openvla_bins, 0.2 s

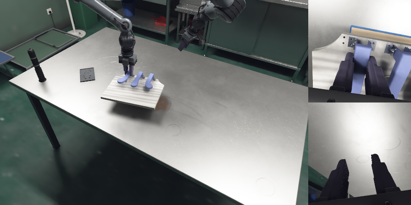R 176 -341 1375, -33 47 82, -66 50 -56, 40. L -151 -179 1343, -1 74 68, 96 20 -20, 23. Base. Camera 900, 1 -74 -68

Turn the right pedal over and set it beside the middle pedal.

128 128 128 128 128 128 108 128 129 129 128 128 128 103 128 128 128
